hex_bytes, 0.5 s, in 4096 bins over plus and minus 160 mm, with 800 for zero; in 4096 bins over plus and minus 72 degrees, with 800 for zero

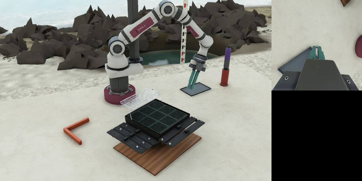R 271 714 1366, -32 91 -27, -95 -31 8, 6. Camera 773, -1 47 88, 100 3 0

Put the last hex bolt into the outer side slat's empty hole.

9B491B8CD6C78BC2F4F50
